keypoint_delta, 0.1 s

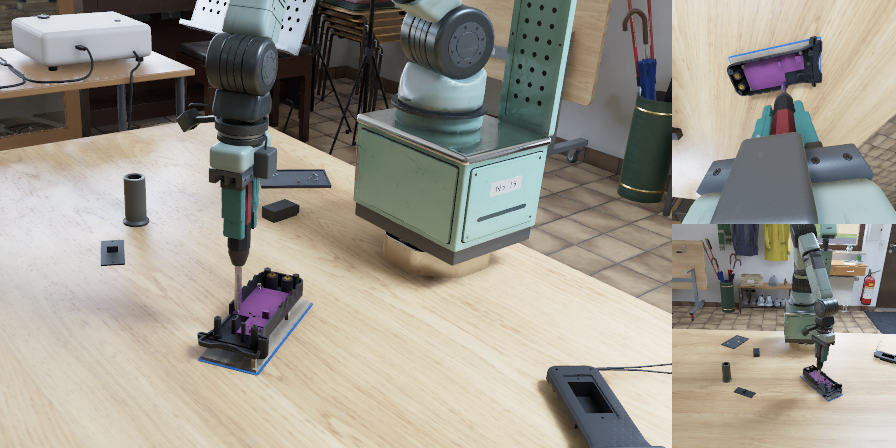R -105 475 1056, 0 100 0, -33 0 -94, 30. Camera 1405, 2 40 91, 100 -6 0

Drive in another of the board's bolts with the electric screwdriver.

R502501499490500473509500528
